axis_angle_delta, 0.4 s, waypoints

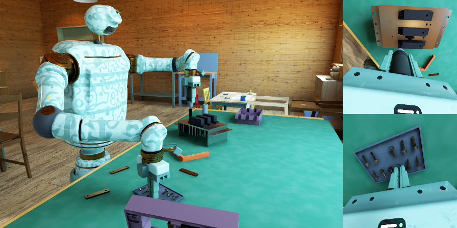R 533 -321 17, 0 1 -100, 89 -46 -1, 4. L 439 268 215, 0 -1 -100, 80 -60 1, 37. Base. Camera 880 -937 445, -40 88 -23, 91 41 -1

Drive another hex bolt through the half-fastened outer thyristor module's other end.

right position: 0.1 0.0 -0.1; gripper: 0.0
left position: 0.1 0.1 -0.5; rotation: 0.25 0.29 0.92 0.1; gripper: 2.7
base: 0.0 0.0 0.0
